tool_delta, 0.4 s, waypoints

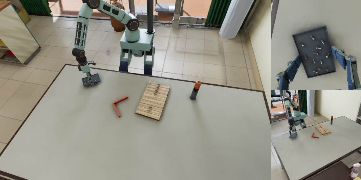R -459 988 888, 0 100 0, 37 0 -93, 95. Base. Camera 1025, -6 80 60, 100 8 0

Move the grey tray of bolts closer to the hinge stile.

R501500497500499500485 B499546501
